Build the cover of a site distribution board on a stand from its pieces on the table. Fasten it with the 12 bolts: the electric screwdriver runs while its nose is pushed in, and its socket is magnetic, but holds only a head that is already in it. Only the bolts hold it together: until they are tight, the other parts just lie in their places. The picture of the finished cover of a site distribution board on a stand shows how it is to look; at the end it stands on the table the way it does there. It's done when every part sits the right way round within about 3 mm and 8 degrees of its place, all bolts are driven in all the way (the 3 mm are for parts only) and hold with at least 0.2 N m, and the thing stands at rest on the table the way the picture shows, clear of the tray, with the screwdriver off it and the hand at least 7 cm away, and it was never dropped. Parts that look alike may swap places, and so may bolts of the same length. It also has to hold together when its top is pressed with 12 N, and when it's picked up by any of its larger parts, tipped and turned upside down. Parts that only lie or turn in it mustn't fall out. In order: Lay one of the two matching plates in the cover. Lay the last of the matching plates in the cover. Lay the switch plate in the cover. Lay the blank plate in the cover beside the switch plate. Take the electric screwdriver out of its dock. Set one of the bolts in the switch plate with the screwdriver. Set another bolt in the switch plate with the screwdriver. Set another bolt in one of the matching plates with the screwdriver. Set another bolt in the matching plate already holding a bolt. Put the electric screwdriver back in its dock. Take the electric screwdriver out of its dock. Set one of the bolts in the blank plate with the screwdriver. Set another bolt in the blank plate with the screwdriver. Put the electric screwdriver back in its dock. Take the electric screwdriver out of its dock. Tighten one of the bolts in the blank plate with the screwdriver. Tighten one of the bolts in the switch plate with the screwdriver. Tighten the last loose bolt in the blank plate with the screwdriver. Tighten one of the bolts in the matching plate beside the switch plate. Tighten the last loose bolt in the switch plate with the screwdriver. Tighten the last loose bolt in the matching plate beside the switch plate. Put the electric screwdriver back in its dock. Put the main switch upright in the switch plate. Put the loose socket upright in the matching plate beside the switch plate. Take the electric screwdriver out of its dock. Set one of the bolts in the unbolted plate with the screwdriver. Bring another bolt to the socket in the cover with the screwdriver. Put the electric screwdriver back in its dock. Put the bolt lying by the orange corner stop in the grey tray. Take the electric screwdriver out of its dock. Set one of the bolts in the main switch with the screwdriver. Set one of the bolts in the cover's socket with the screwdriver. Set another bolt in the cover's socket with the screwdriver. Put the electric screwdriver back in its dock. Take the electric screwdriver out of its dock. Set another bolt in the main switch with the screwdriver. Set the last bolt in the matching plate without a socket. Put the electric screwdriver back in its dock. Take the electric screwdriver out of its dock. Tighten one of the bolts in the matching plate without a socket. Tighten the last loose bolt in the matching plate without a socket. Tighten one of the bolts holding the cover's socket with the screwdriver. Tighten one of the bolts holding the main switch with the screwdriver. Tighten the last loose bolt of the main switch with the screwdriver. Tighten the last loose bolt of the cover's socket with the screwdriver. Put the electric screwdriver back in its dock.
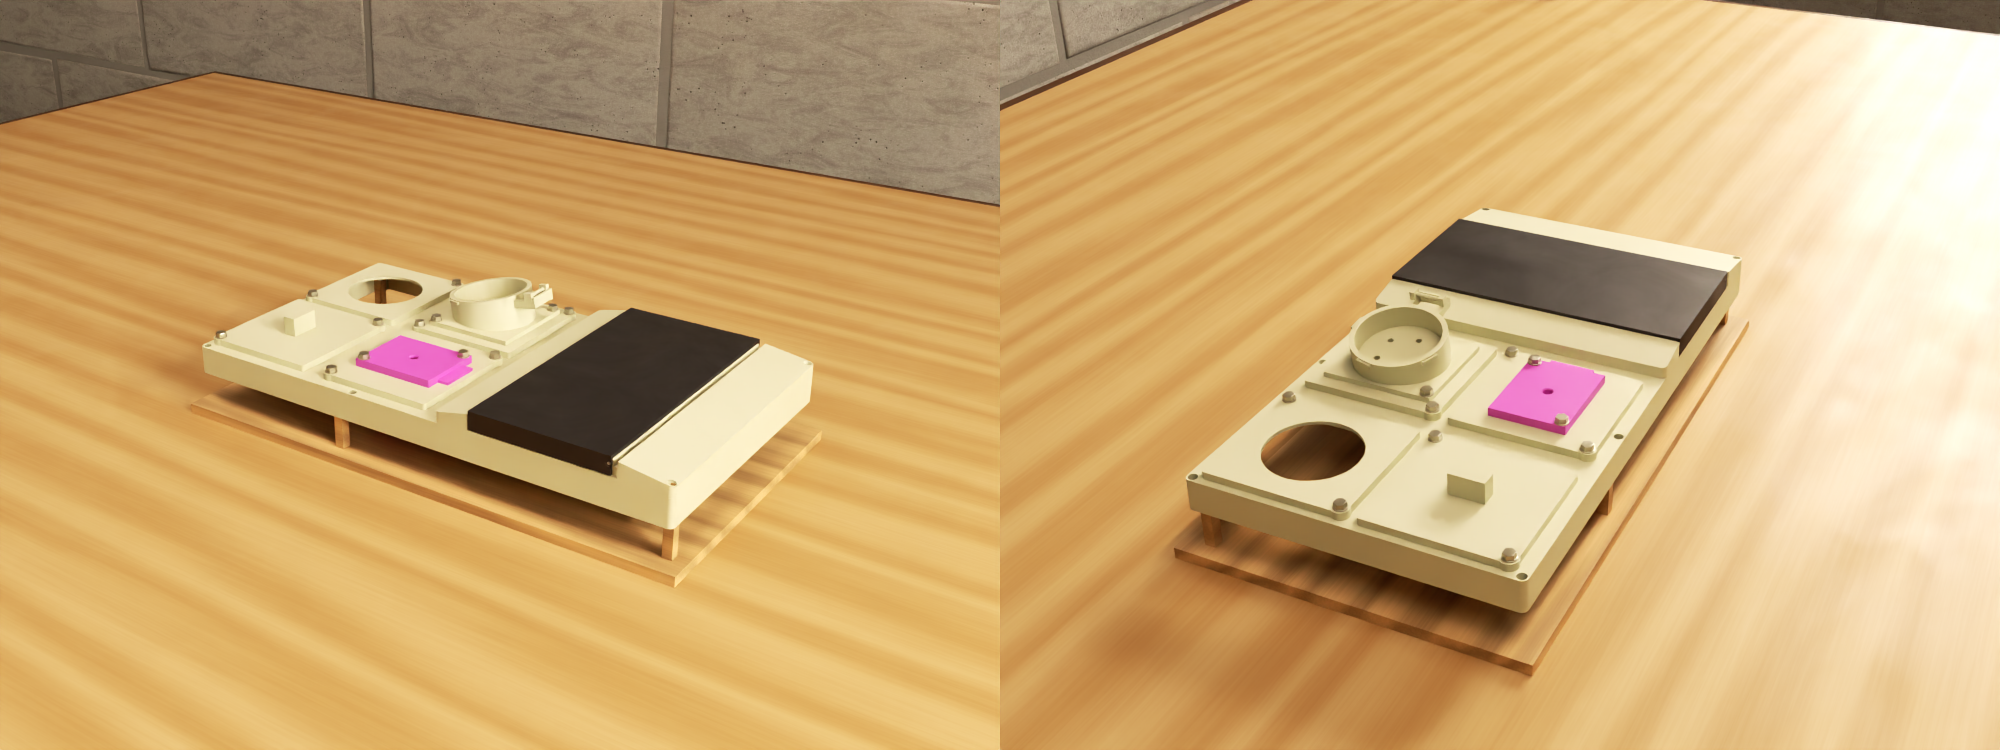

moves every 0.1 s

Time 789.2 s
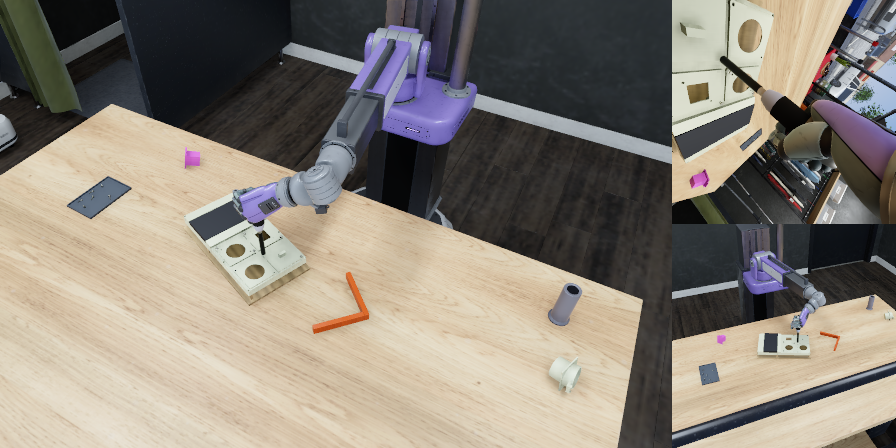C545 R446708477441529575433534434000t536565602i519531574m505529574r492526570l482529564e501682482

hold
hold
hold
hold
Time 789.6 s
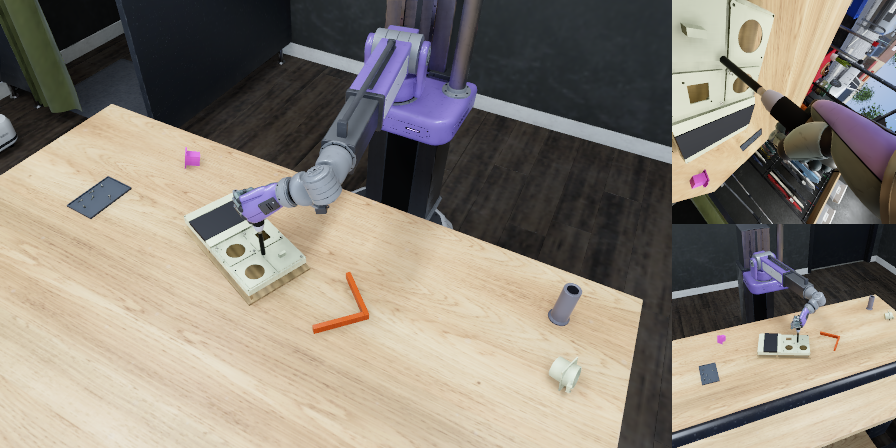C545 R446708477441529575433534434000t536565602i519531574m505529574r492526570l482529564e501682482

hold
hold
Ri501500483l503501498
R499502501
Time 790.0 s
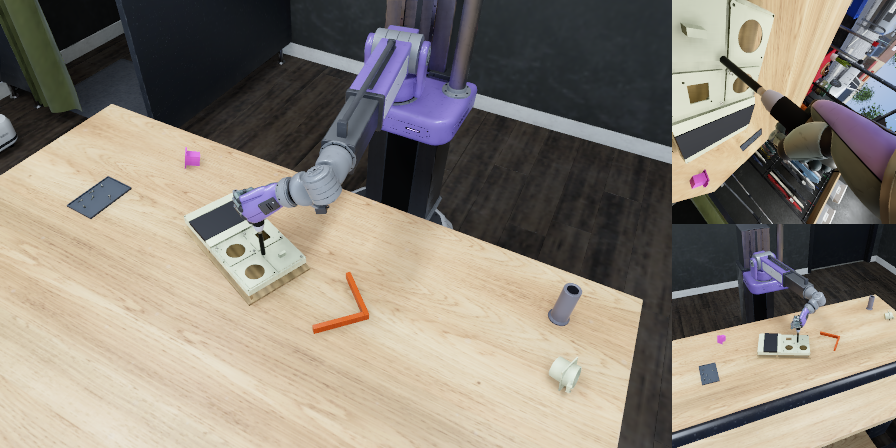C545 R446708477441529575433534434000t536565602i519531574m505529574r492526570l482529564e501682482

R500503501
hold
R499502501
hold
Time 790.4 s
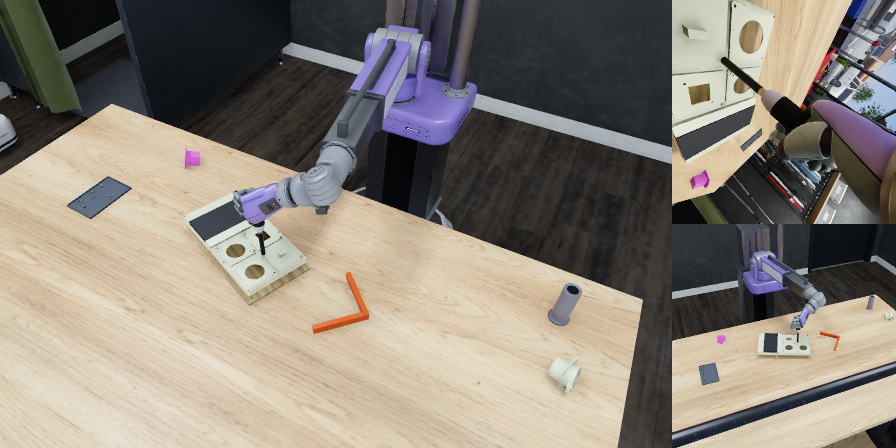C545 R446708477441529575433534434000t536565602i519531574m505529574r492526570l482529564e501682482

R499502501501500501500
R499502501
hold
hold
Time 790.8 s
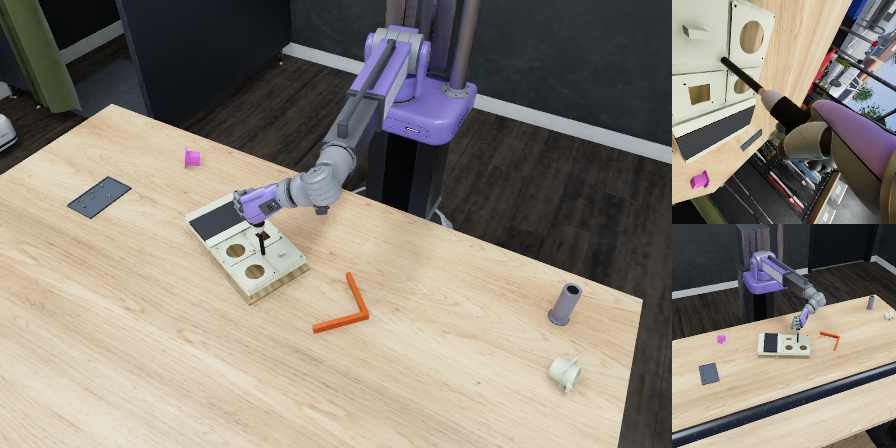C545 R446709477440529575433534434000t536565602i519531574m505529574r492526570l482529564e501682482

hold
R499502501
hold
Ri502500483
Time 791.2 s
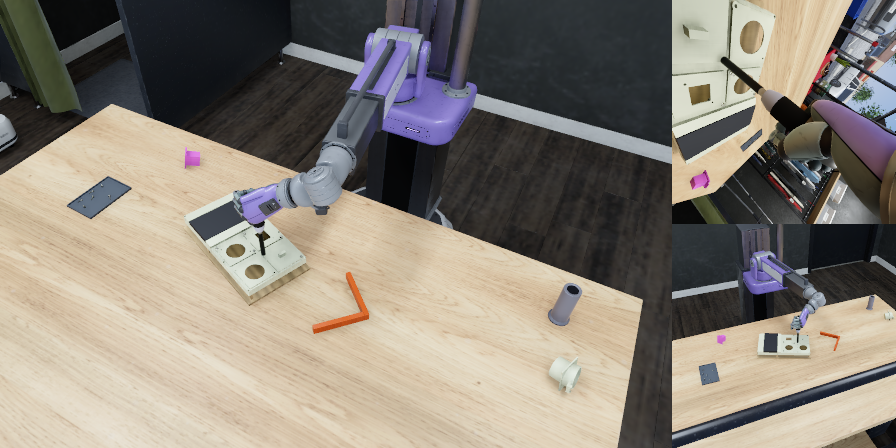C545 R446709477440529575433534434000t536565602i519531574m505529574r492526570l482529564e501682482

hold
hold
hold
hold
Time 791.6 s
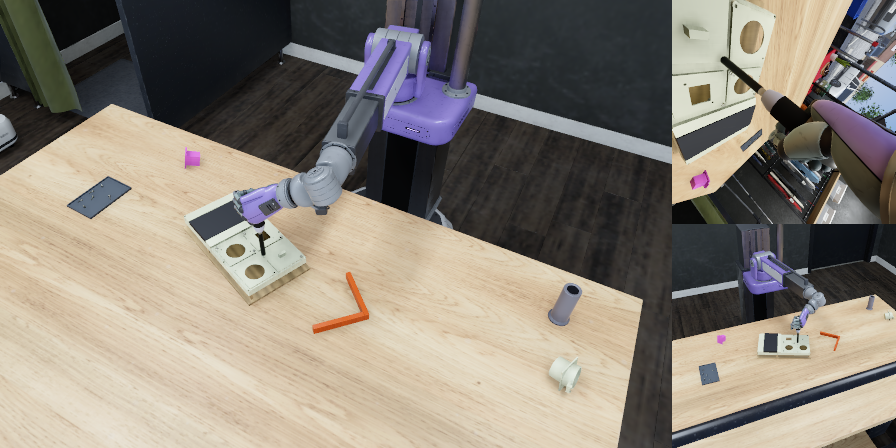C545 R446709477440529575433534434000t536565602i519531574m505529574r492526570l482529565e501682482

hold
Ri501500483m500499499
hold
R498502501
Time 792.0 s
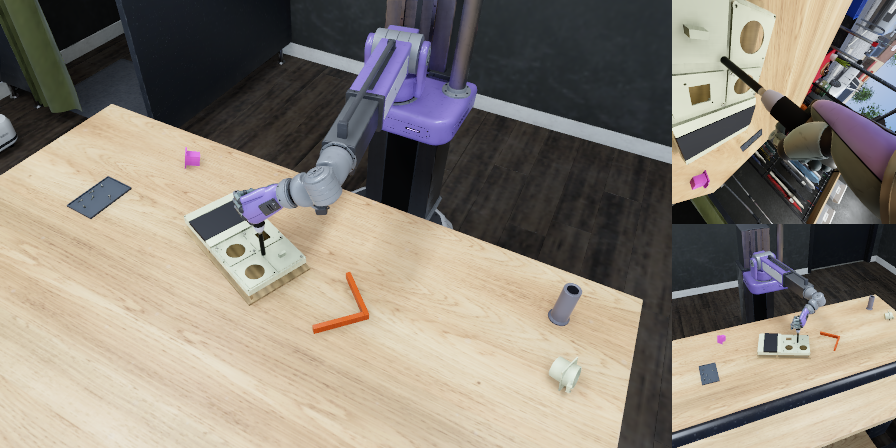C545 R446709477440529575433534434000t536565602i519531574m505529574r492526570l482529565e501682482

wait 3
Rt498505497
hold
Rl502500497
Ri500501484
hold
Rl503501497
R499500500m501500500
R500498500
